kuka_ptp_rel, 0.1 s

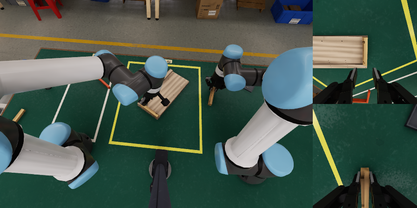R joints 3 10 132 142 90 15, 471 -266 32, 0 0 -100, -22 -98 0, 18. L joints 42 -4 125 120 100 -80, 296 86 142, 10 15 -98, -85 53 0, 37. Camera -96 7 845, 47 5 -88, 11 -99 0

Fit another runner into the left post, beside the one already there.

R: PTP_REL {A1 0.01, A2 -0.99, A3 -0.57, A4 -1.56, A5 0.00, A6 0.01}
R: GRIP(9.5)
